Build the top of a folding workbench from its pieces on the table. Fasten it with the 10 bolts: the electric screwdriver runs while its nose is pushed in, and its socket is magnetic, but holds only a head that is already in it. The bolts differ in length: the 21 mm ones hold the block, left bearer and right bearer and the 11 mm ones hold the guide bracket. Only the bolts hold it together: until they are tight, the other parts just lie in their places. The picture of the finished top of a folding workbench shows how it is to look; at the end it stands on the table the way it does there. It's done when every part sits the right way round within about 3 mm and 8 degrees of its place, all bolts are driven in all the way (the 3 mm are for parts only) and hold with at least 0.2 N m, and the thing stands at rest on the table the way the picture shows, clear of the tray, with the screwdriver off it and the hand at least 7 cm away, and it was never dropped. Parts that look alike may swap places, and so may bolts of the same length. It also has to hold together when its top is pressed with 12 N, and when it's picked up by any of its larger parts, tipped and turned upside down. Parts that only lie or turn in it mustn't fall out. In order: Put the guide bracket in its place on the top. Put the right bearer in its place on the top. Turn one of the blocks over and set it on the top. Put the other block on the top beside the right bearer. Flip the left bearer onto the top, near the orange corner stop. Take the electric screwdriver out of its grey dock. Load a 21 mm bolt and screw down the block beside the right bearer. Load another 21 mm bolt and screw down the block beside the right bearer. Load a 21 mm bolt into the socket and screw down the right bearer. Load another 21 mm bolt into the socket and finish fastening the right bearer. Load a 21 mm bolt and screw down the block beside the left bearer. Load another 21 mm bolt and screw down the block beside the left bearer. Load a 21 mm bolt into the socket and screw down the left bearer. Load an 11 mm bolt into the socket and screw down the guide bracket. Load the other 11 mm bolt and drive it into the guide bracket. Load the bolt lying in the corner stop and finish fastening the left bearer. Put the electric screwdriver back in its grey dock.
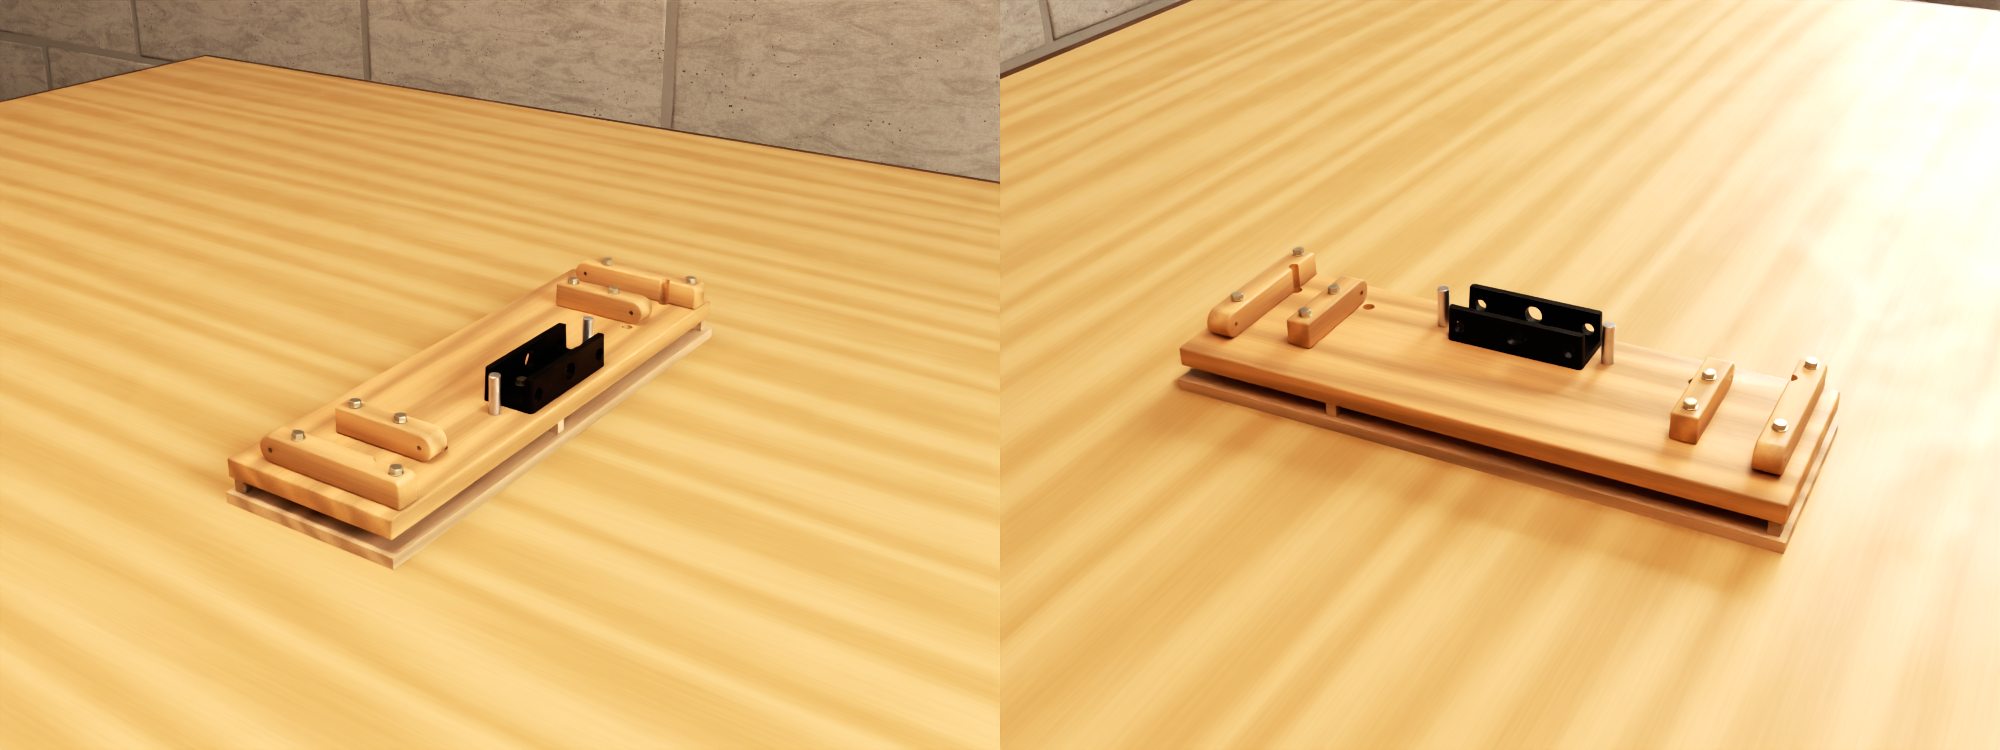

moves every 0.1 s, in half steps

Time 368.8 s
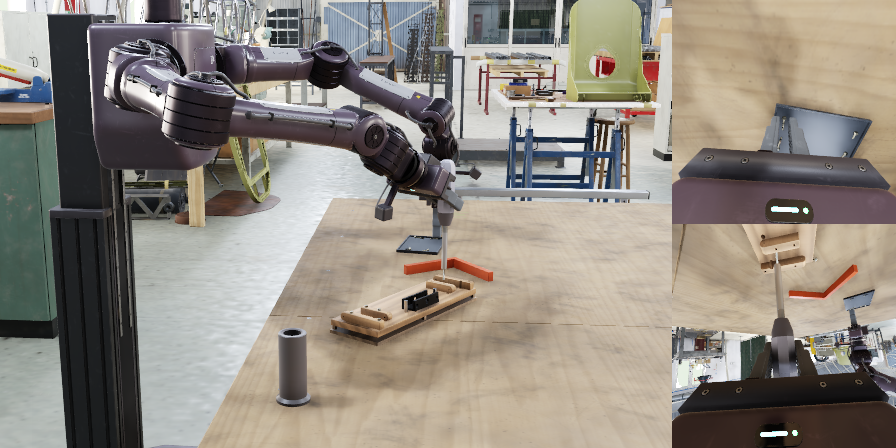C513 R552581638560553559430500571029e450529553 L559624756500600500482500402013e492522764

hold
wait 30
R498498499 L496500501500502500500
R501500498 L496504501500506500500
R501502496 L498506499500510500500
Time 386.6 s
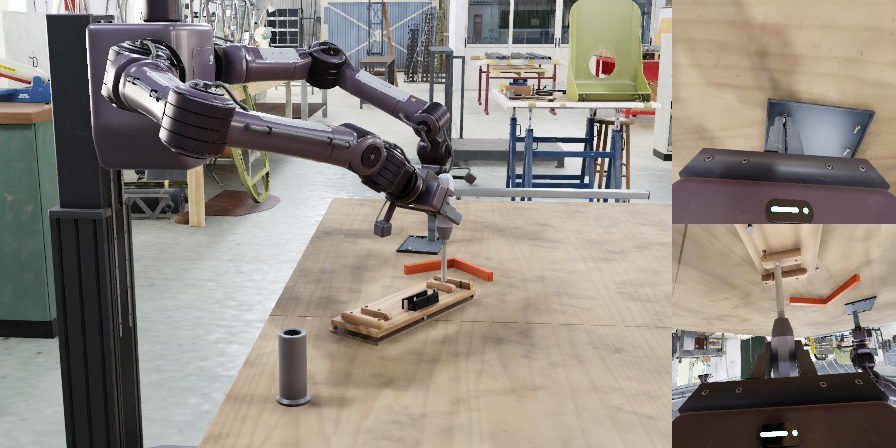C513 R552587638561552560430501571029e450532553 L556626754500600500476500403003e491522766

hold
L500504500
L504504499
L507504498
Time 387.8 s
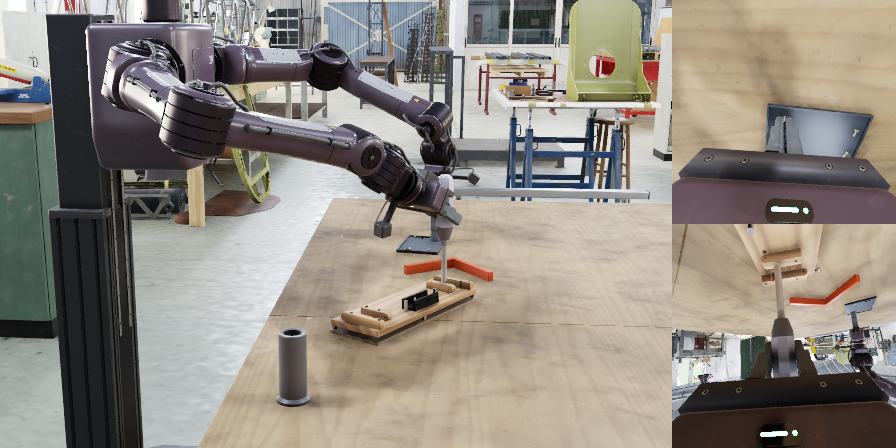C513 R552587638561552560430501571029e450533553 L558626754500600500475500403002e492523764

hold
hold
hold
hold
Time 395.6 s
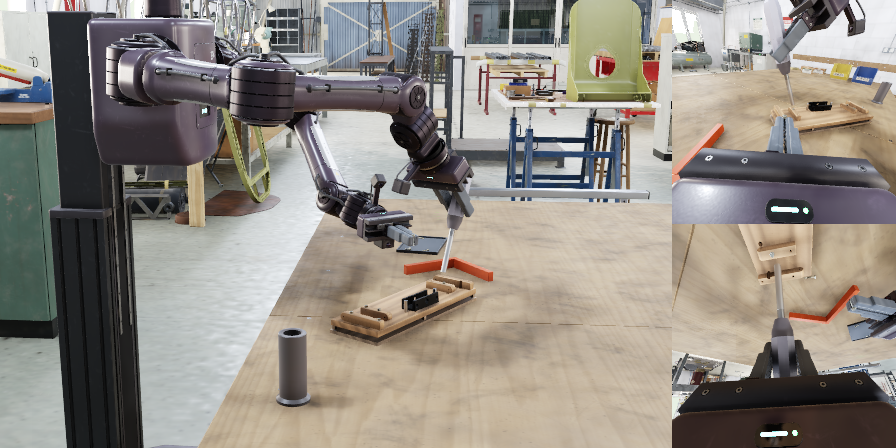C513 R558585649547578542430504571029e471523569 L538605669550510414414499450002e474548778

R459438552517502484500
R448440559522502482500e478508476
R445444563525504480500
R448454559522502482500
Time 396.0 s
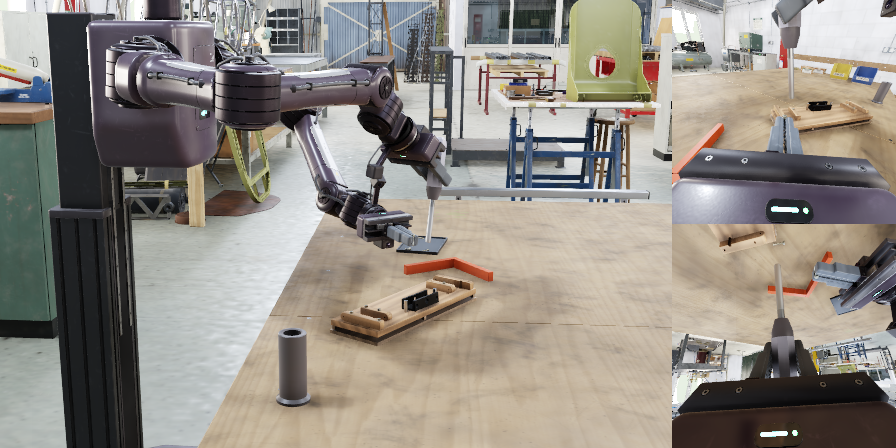C513 R548572662558564552432502573029e466525564 L538606670550510414414499450002e474548779

R454462553519500485500
R466482542513500491500
R482498532508500496500e510506509
R492508520503500497500
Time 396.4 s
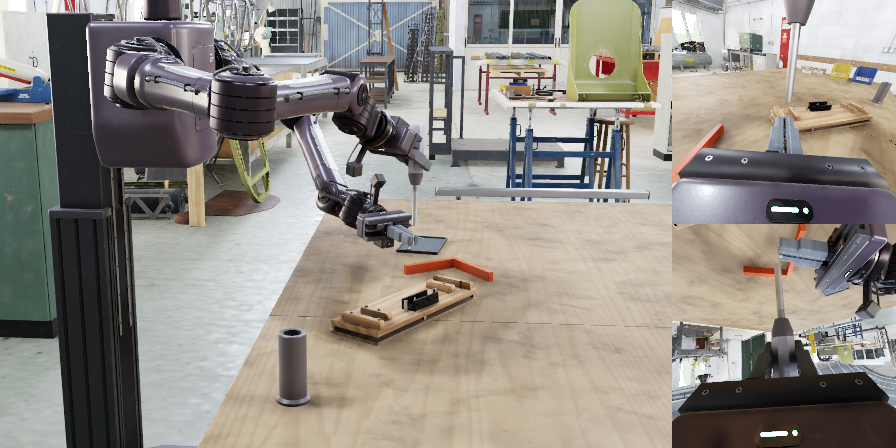C513 R541568672562553557433499574029e465527564 L538606670550510414414499450002e474549779

R496512507
R496508499
hold
L496498499
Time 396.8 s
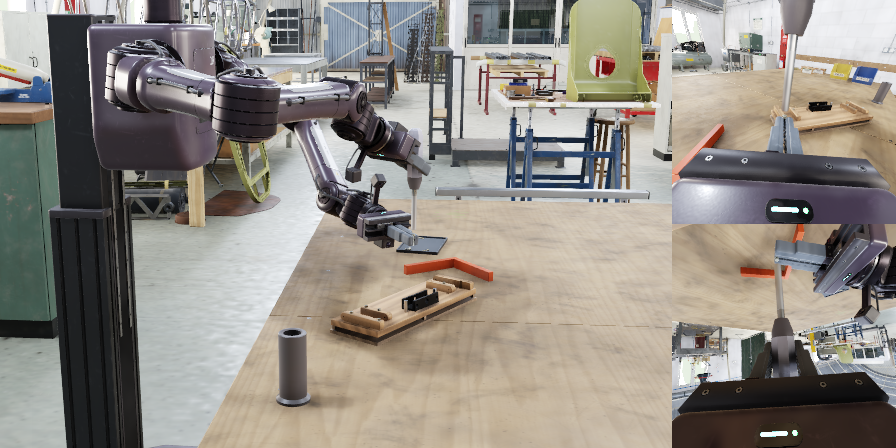C513 R541570673563553557433500574029e466529564 L538605670550510414414499450002e474549779

hold
hold
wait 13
R498500499
R498506499497500501500
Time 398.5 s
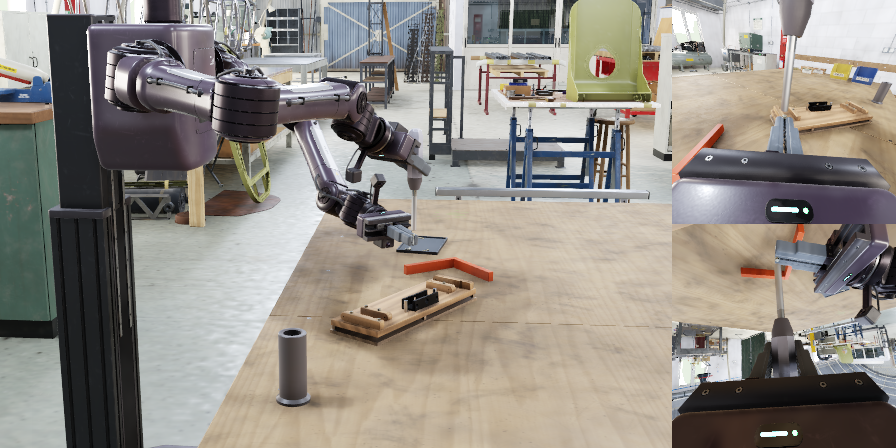C513 R541571673563553557433500574029e466529564 L538605670550510414414499450002e474549779

R497508501
R498504499
R496502499
R496500499
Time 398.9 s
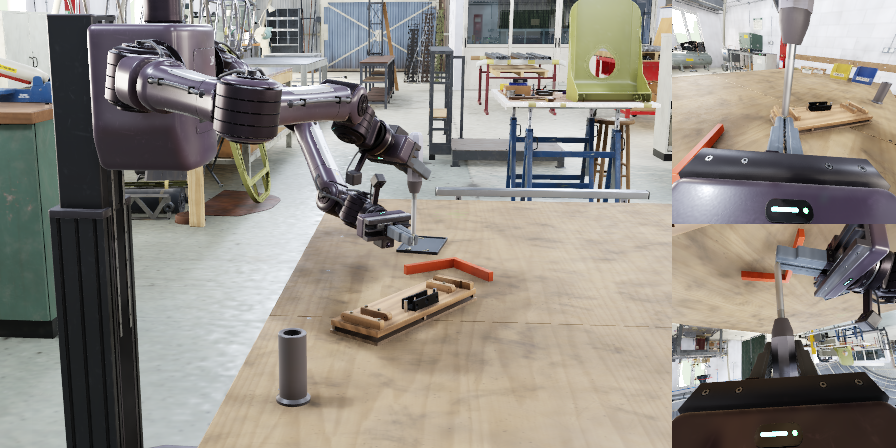C513 R541572673562554557433500574029e466529565 L538605670550510414414499450002e474549779

R496500499
R498500499
hold
R496500499
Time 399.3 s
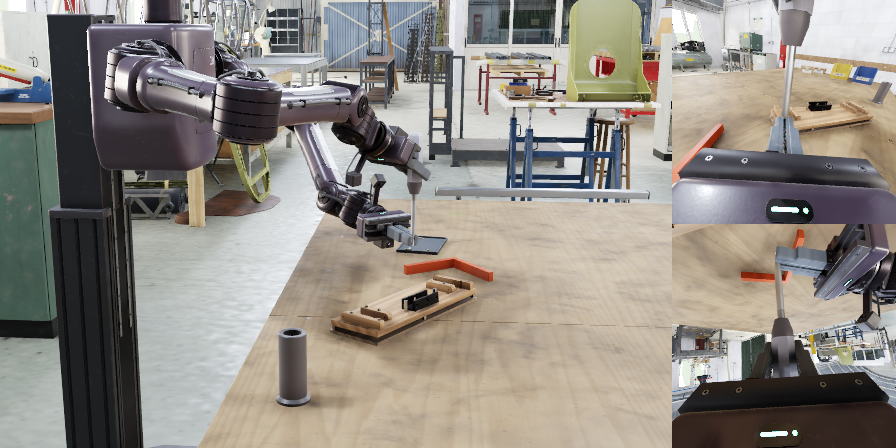C513 R541573673562554557433500574029e466529565 L538606670550510414414499450002e474549779

hold
hold
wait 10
R498498499499500502500
hold
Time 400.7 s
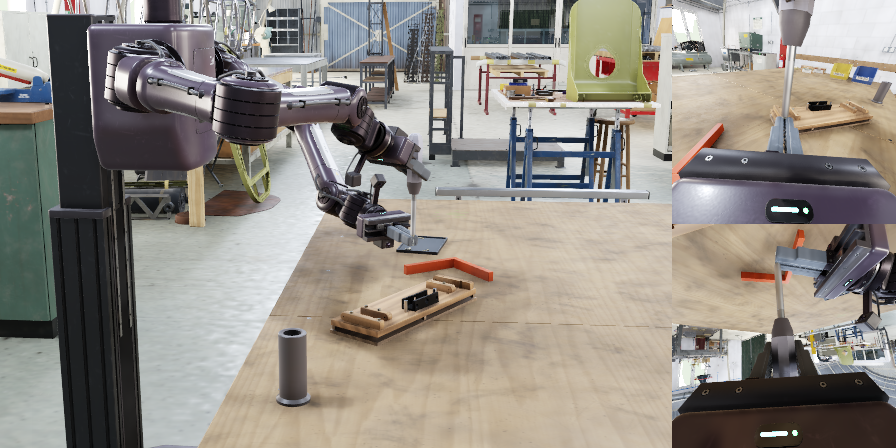C513 R541573673562554557433500574029e466529564 L538606670550510414414499450002e474549779

R496500499
hold
hold
R499498497500508500500 L500496500499490497500
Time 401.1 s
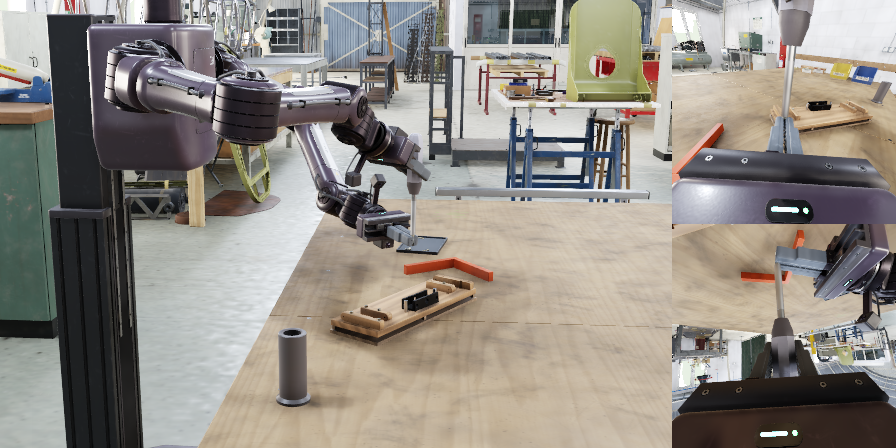C513 R541573673562554557433500574029e466530564 L538606670550510414413499450002e474549779

R499500496500524500500 L501496498499476497500
R500500494497534501500 L498496499500466500500
R500500494499536502500 L498494499500464500500e499524483
R499500496500524500500 L500496500500476500500
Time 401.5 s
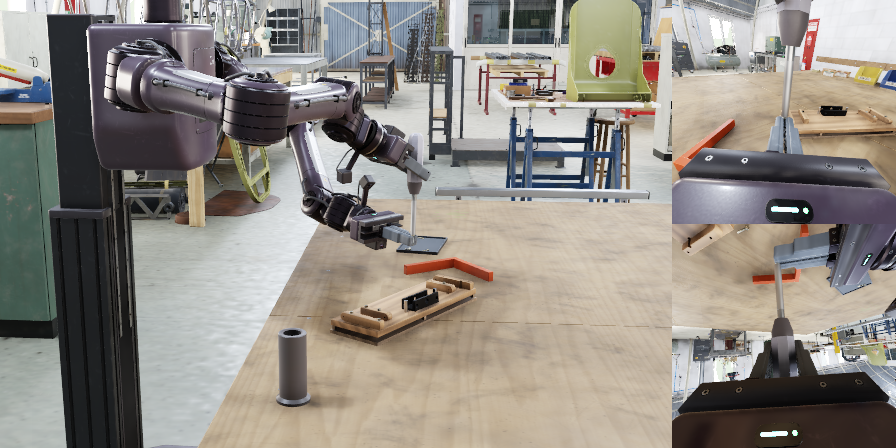C513 R542573672572554544448500585029e470530569 L538605669566510425425500434002e473554777

R498500499501504498500 L500500500500494500500
R497498501500488500500 L498498499498512499500
R495498503499474502500 L497494497500528500500
R494498505499466502500 L497494497500536500500
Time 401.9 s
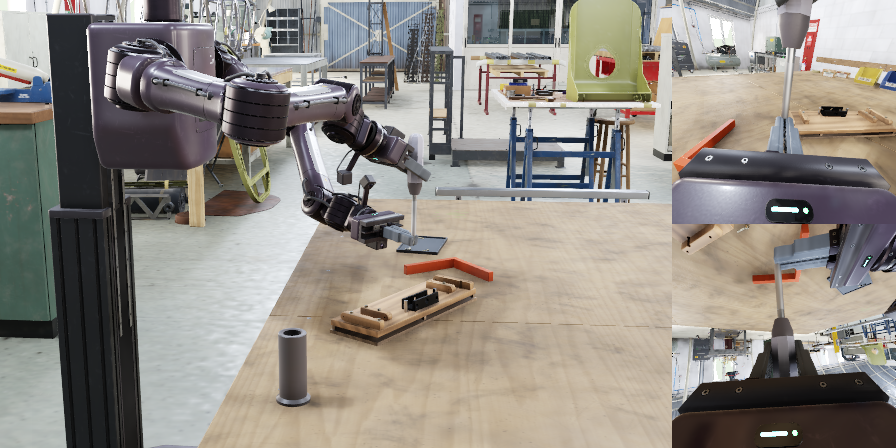C513 R542573672570554546445500583029e468530567 L538605669563510423422500437002e473552778

R492498504499464502500e484490483 L497496497500536500500
R491500503499464502500 L497496497499536497500
R491500503500464500500 L496496499499536497500
R491500503499466502500 L496498499500532500500
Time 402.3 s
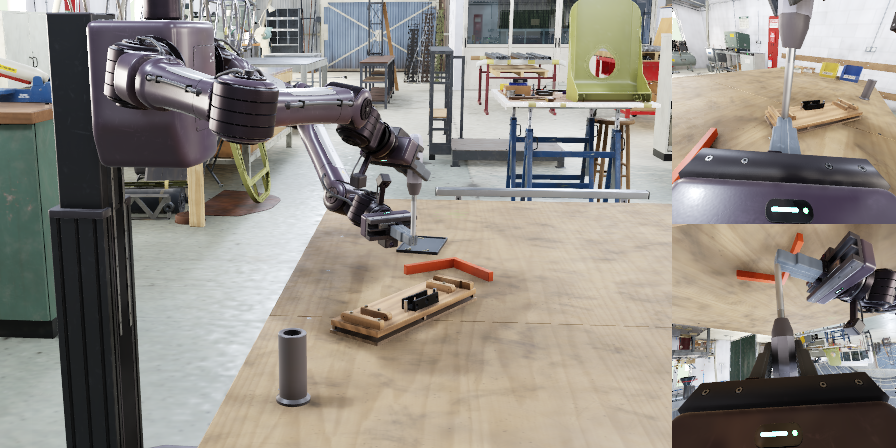C513 R540573673555553564424501565029e465529563 L538605669539509408408500461000e476547778

R495498503499470502500 L498496499500530500500
R495498503500482500500 L500496500500518500500
R496498499499498502500 L498496499500500500500
R498498499499514502500 L498496499500482500500
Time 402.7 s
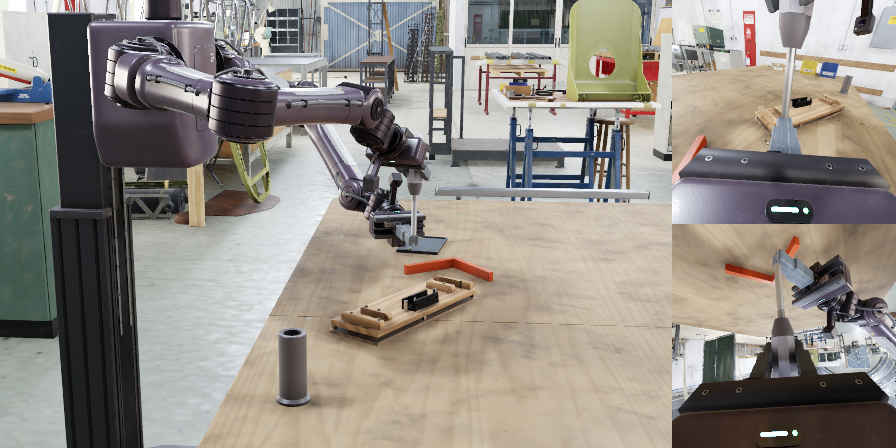C513 R540573674546554571416500554029e465528563 L538605669526510404404499474000e478546776

R501500498500528500500 L500496500501470498500
R501500498500532500500e508502507 L500498500501468498500
R501498496500530500500 L499496502498472499500
R499498497502522501500 L499498502498480499500
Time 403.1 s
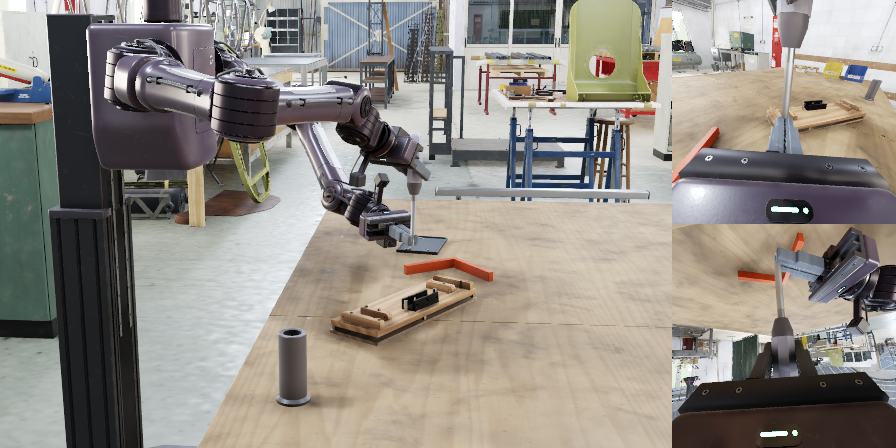C513 R541573673560554559429501571029e466529564 L538605669547510412412500453001e475549779

R499498497 L502496501500490500500
hold
L498498499
hold
hold
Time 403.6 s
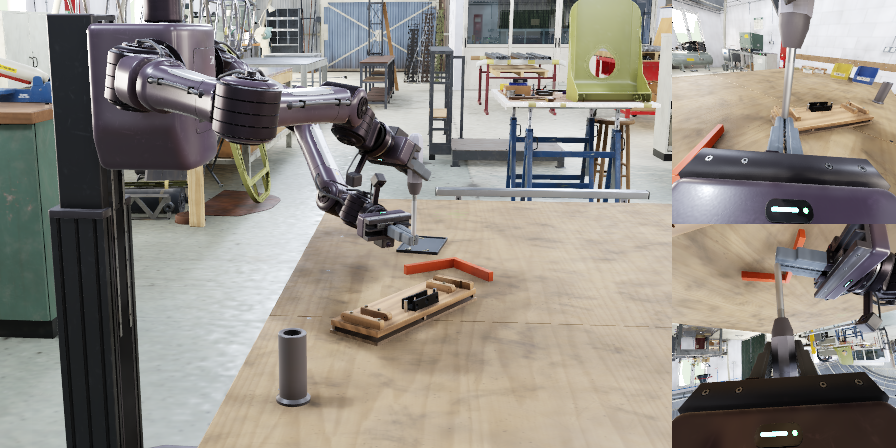C513 R541573673562554557432500574029e466529564 L538605669550510414414500449002e474549779

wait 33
L498498499500500500514
L498498499500500500511
hold
hold
hold
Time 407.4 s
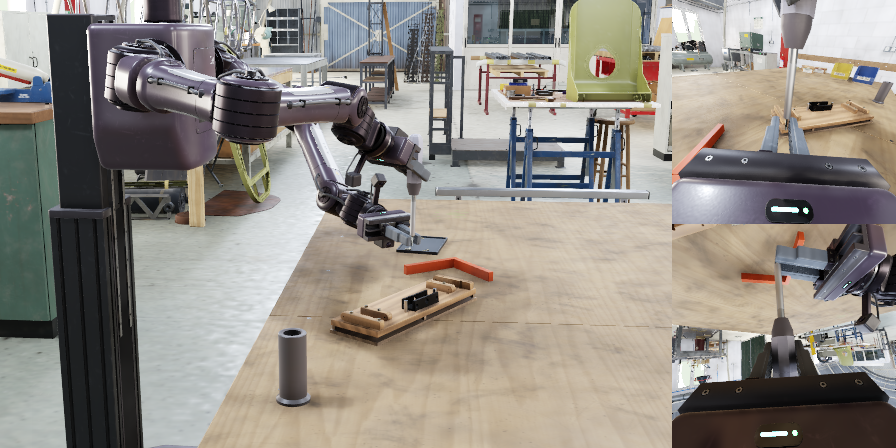C513 R541573673562554557432500574029e466529564 L538605669550510414414499449013e474549779

hold
L495496503
L487496515
R500496494 L483496535499500504500e488484519
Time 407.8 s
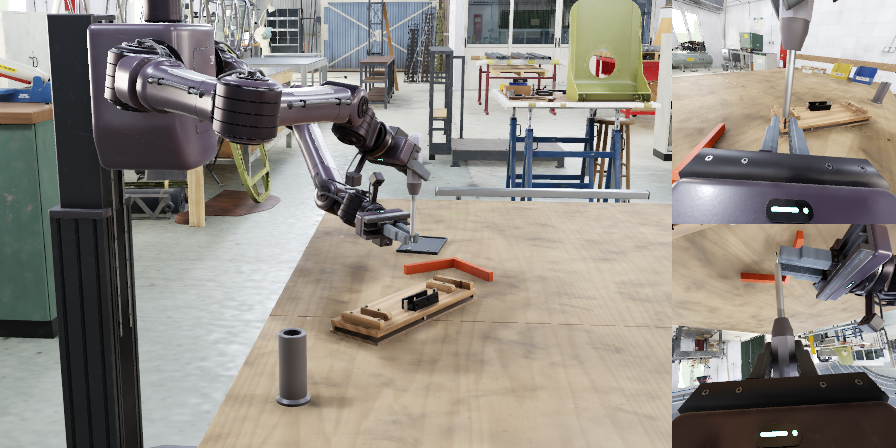C513 R541573673562554557432500574029e466529564 L537605672550510414414499450013e473548780

R506496481 L483500554497498516500
R513496464 L491502564494496532500
R513498443 L497506564491492550500
R512502426501498498500 L503504559489488562500
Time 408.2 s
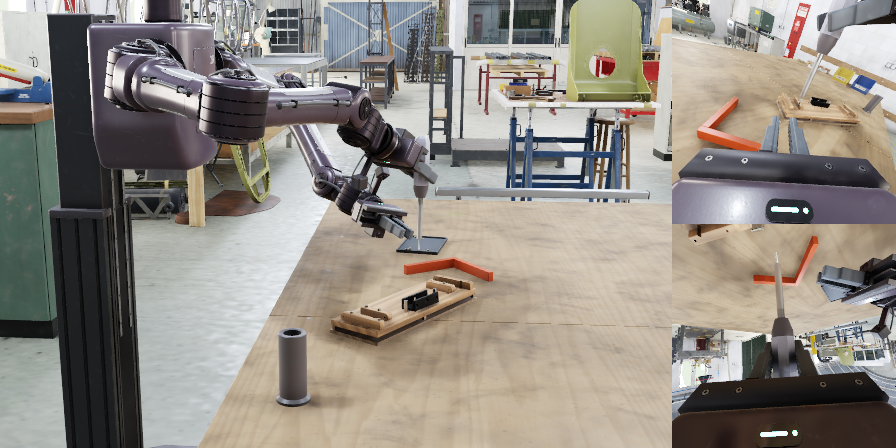C513 R544573663562554557432500574029e462529561 L536606686550521416421471446013e467542789

R512508414501496498500e453494462 L502502553490484566500
R513510412501496498500 L504504547490482568500
R510512426 L505504544490478568500e487470515
R508516448500498500500 L507504544490474566500
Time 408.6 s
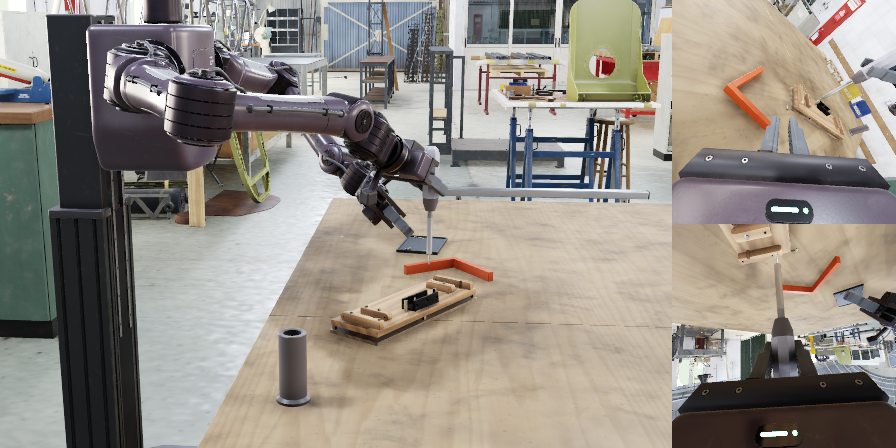C513 R546576646561553559430500572029e451528553 L537607696547540421456433440013e461535794

R503518470 L505504545491472564500
R501518484 L503504545493468565500
R498514493 L505504545493464563500
R497510497 L505504545494462561500
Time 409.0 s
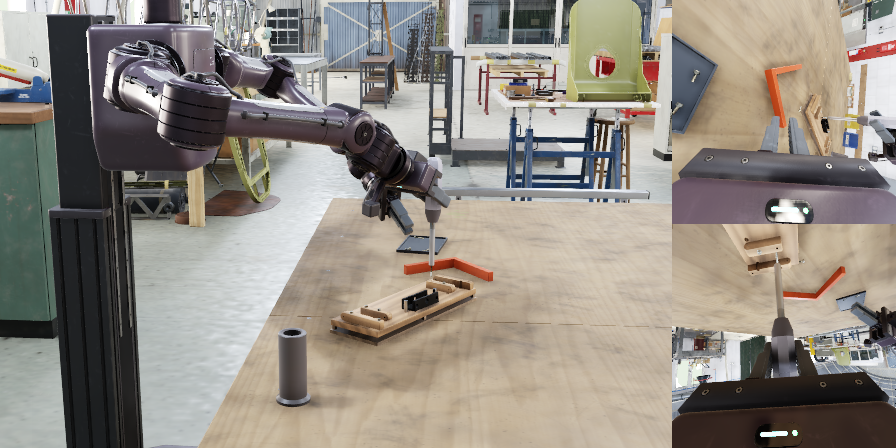C513 R547580643560554559430500571029e449530552 L539608707542558430509421439013e458530797

R498504499 L505506545494460559500
L505506545497458558500
L507506544497454556500
L507504544498452554500e522488490
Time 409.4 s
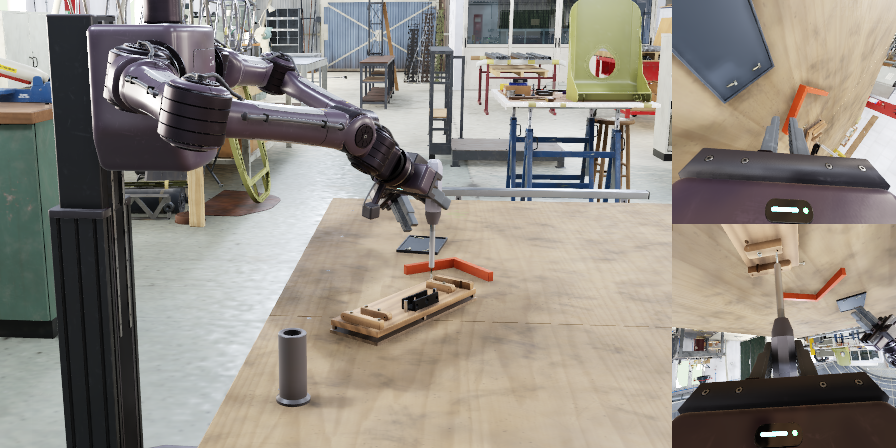C513 R547581643560554559430500571029e449530552 L541610717534574442560435454013e458529797

L505502544499450550500
L505504544502446549500
L505506545504444547500
L505504545505444544500
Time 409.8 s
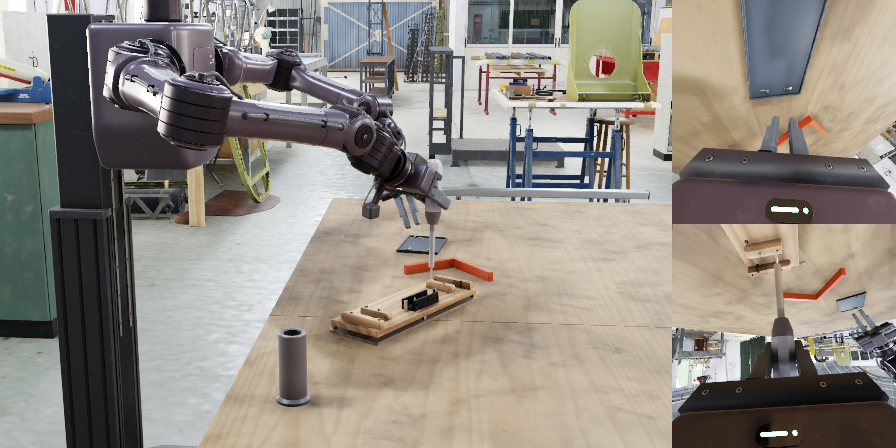C513 R547581643560554559430500571029e449529552 L542611727526586456592465486013e462527795

L505504545506442542500
L505502544507440540500
L504504543510438536500e537494476
L505504544511438533500
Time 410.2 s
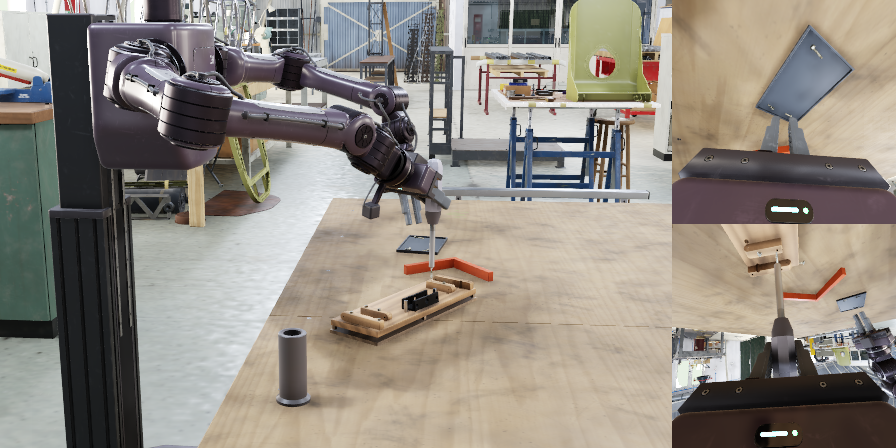C513 R547581643560554559430500571029e449529552 L544612737516595472595492530013e468526791

L505502544512436529500
L504504543515436528500
L505506545518436524500
L506512548516436522500
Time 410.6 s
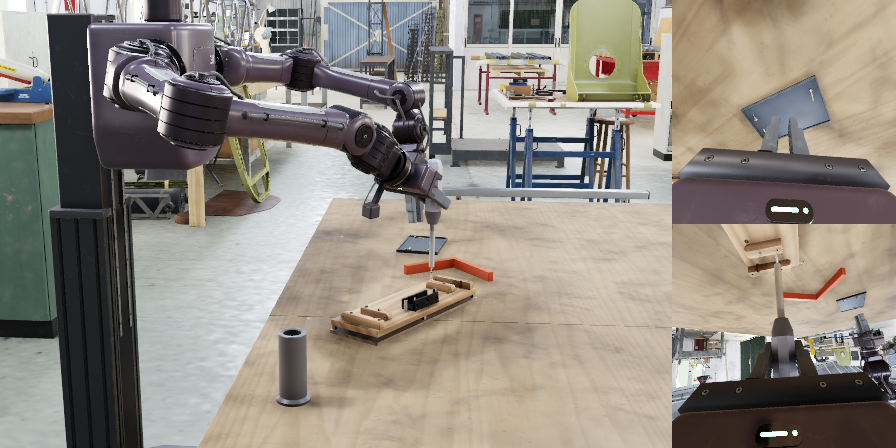C513 R547581643560554559430500571029e449529552 L546614748506599489569503572013e475526785

L506518554516442517500e536498465
L506524554515452513500e533492466
L505528544510470507500
L501530530506486502500
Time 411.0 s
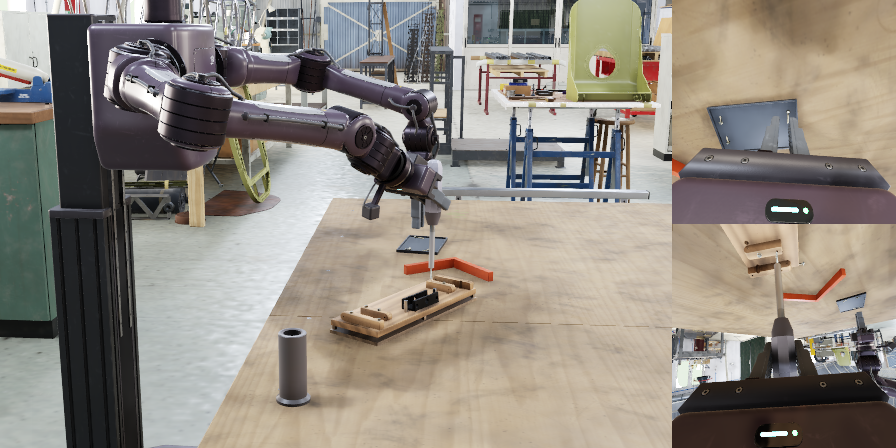C513 R547581643560554559430500571029e449530552 L548620758500600499544501590013e481526779

L498526512
L497520503502500501500
L498510499
hold
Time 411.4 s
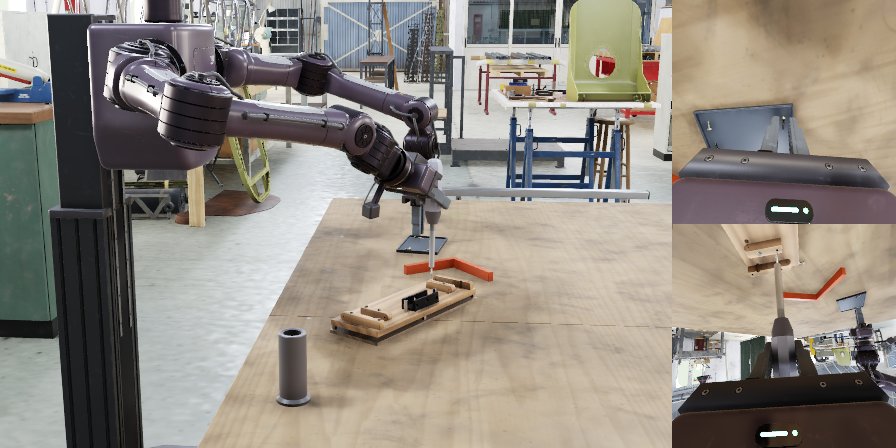C513 R547581643560554559430500571029e449530552 L548624759499600500543500590013e482528778

L496498499
hold
hold
hold
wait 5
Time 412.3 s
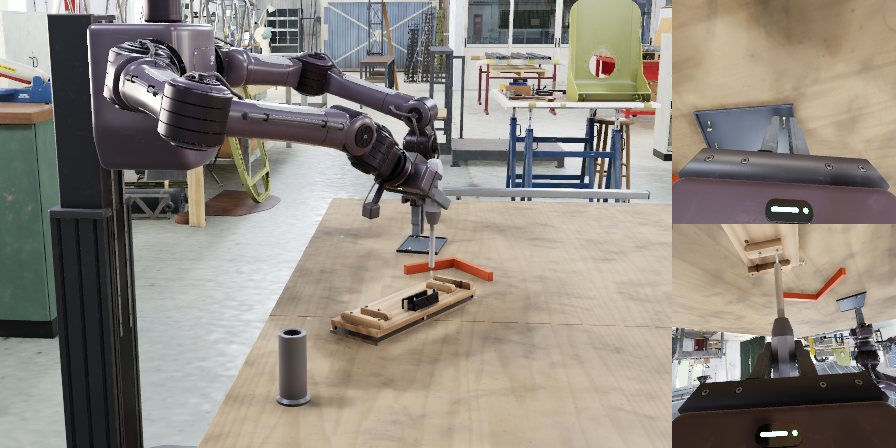C513 R547581643560554559430500571029e449530552 L548624759499600500543500590013e482528778

hold
hold
hold
hold
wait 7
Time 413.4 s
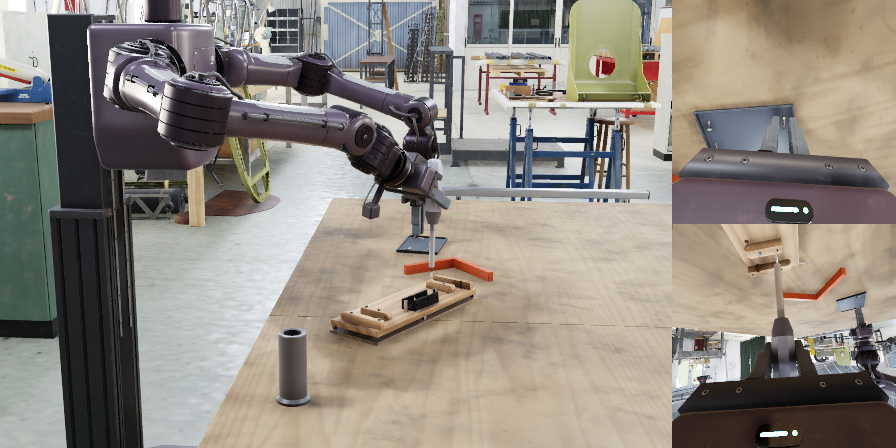C513 R547581643560554559430500571029e449530552 L548624759499600500543500590013e482528778

hold
hold
hold
hold
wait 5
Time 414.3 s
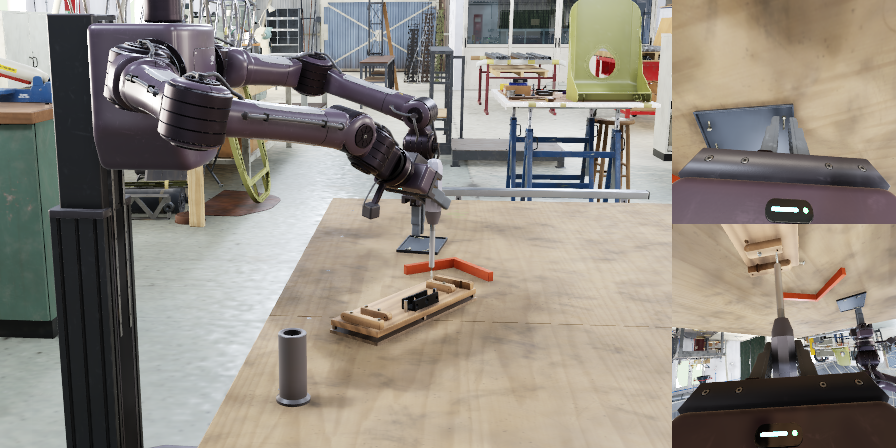C513 R547581643560554559430500571029e449530552 L548624759499600500543500590013e482528778

hold
hold
hold
hold
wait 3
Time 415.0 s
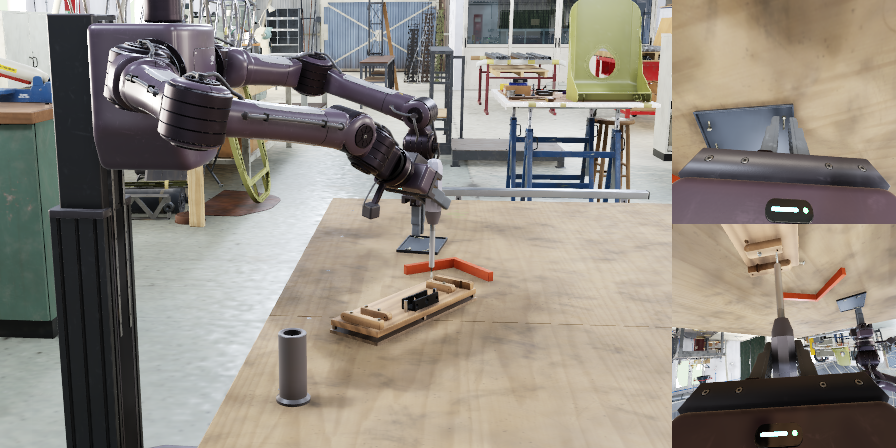C513 R547581643560554559430500571029e449530552 L548624759499600500543500590013e482528778

R498498499 L498500499500492500500
R497502501 L498506499500482500500
R497504501 L496508499500484500500
L496504499
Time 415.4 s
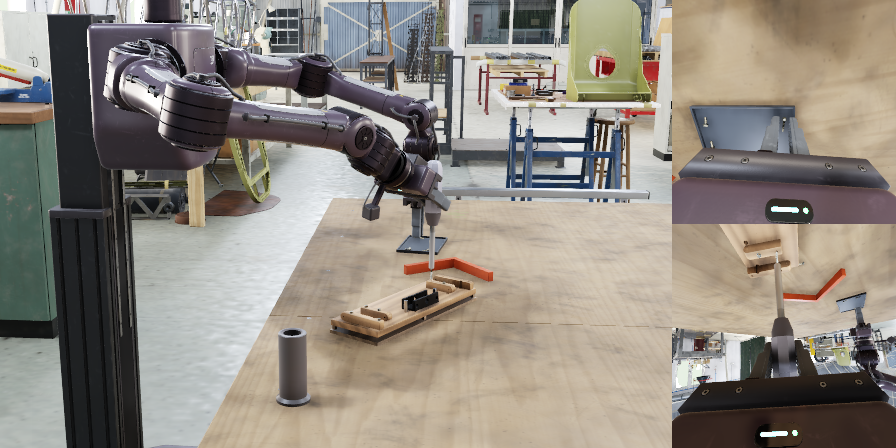C513 R547582643560554559430500571029e449530552 L548625759499600500535500594013e482529778

R498500499
hold
hold
L498498499501500498495
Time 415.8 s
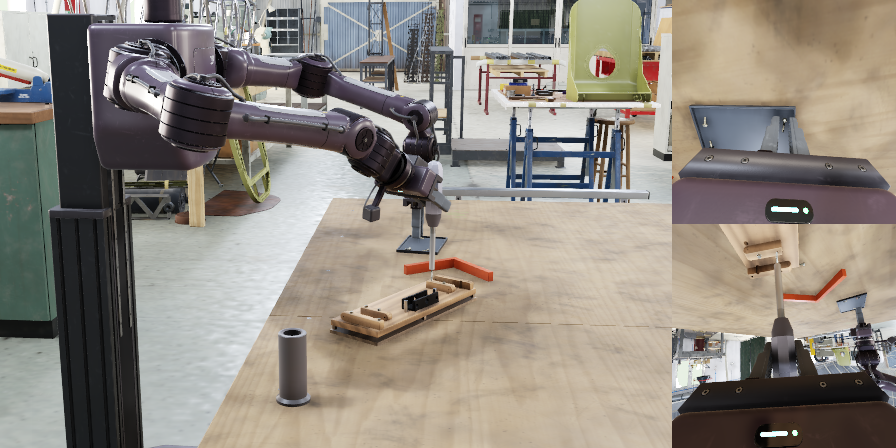C513 R547582643560554559430500571029e449530552 L548625759499600500534500594013e482529778

hold
hold
hold
hold
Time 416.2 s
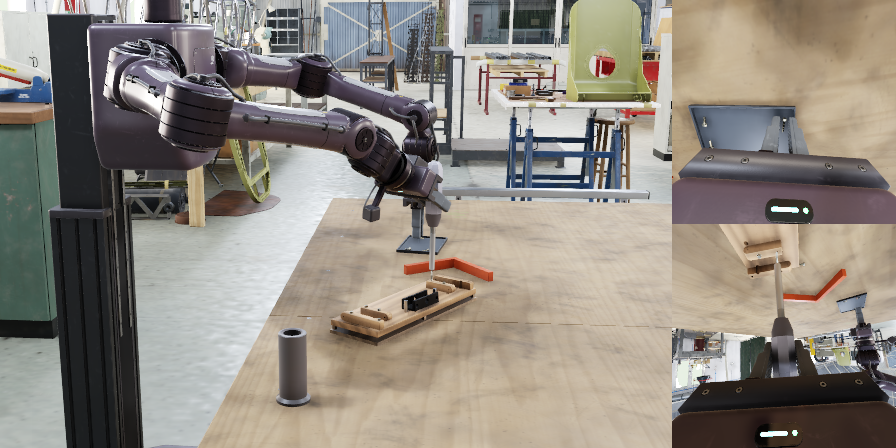C513 R547582643560554559430500571029e449530552 L548625759500600500534500594007e482529778

hold
L496498499500500500497
hold
hold
R497498501
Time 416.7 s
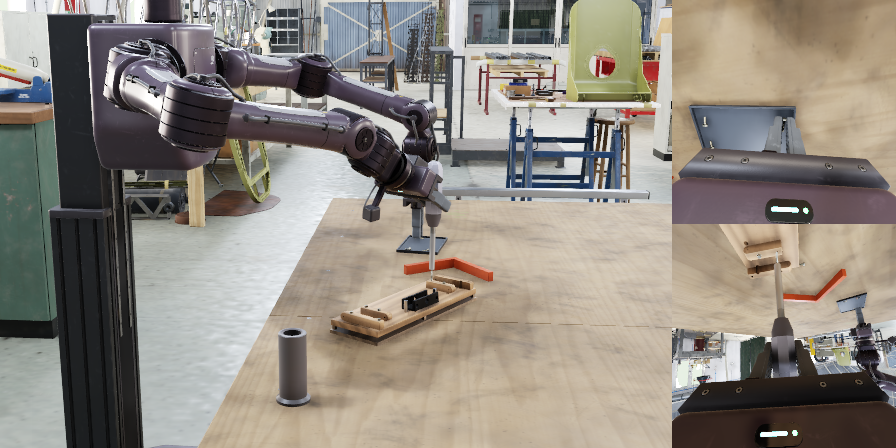C513 R547582643560554559430500571029e449530552 L548625759500600500534500594006e481529778

hold
R498500499
hold
R496502499
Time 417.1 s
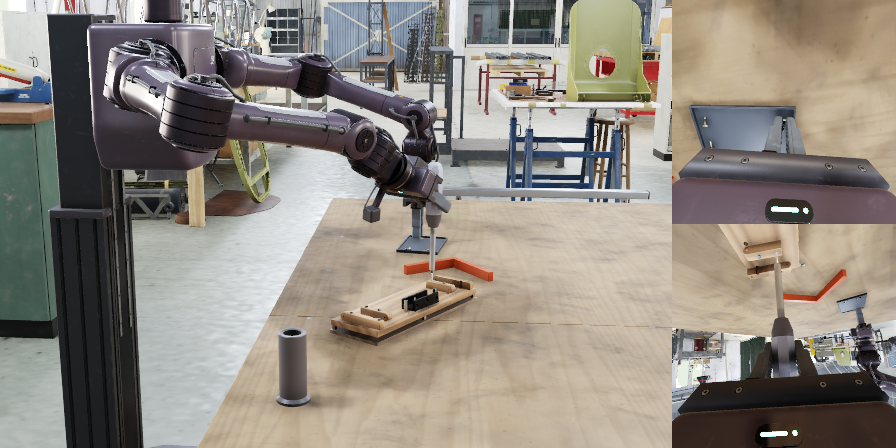C513 R547582643560554559430500571029e450530552 L548625759500600500534500594006e481529778

hold
hold
hold
hold
hold
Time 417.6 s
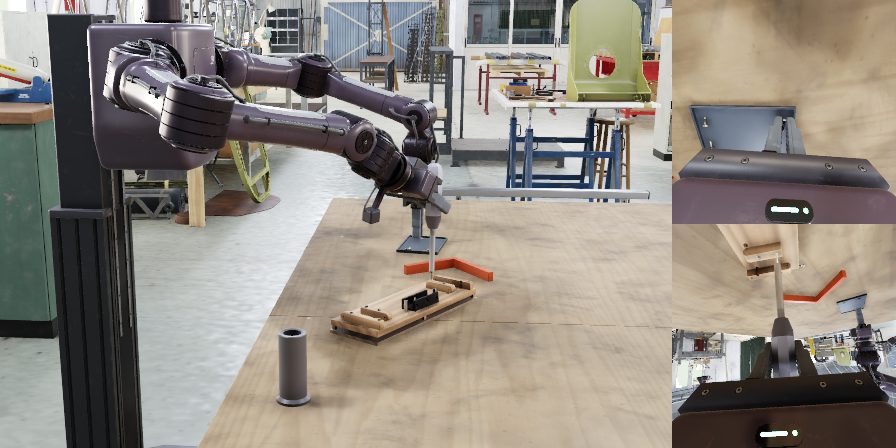C513 R547583643560554559430500571029e450530552 L548625759500600500534500594006e481529778

R498498499
R498504499 L497498497
R498512499502500501500 L495498494
R496514499 L496498492
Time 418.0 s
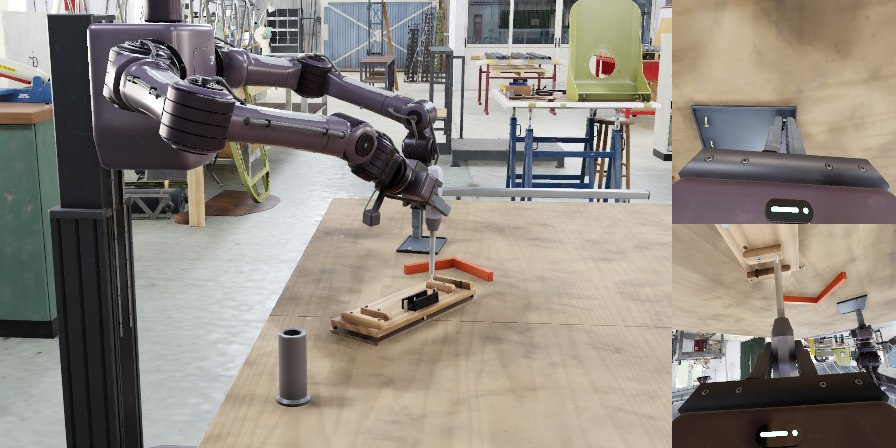C513 R547585643560554559430500571029e450531553 L548625758500600500534500594006e481529778

R494512498 L496498492
R494510498
R493514496500500500500 L496498499500500500507
R493514496
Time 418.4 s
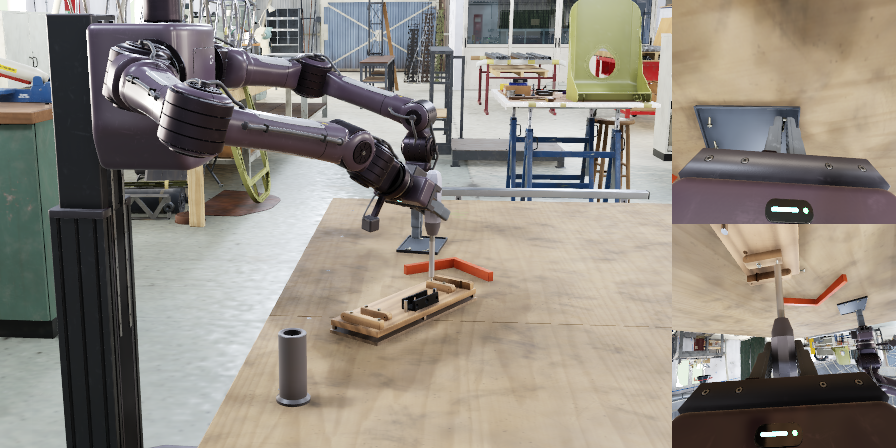C513 R547586643561553559430500572029e449532552 L547625758500600500534500594006e482529778

L499500497
hold
hold
hold
